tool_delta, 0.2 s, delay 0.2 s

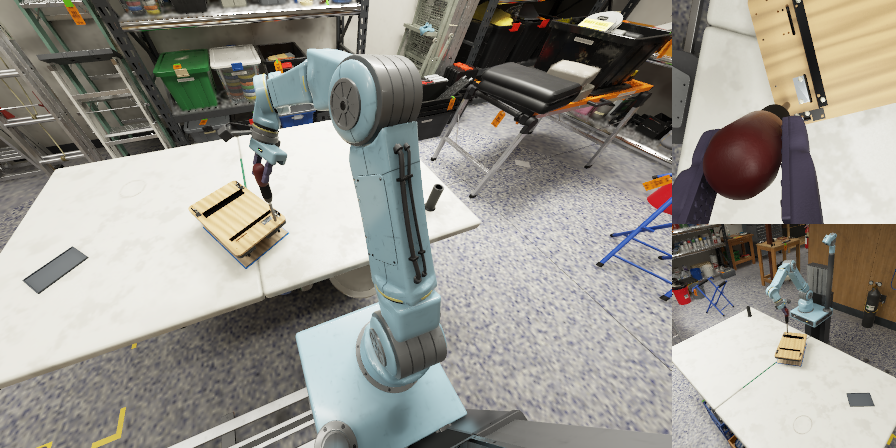R -215 388 491, -36 87 -34, -72 -2 70, 34. Base. Camera 688, 0 78 62, 100 0 0

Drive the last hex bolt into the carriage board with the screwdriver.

R495500509500500500491 B500500500
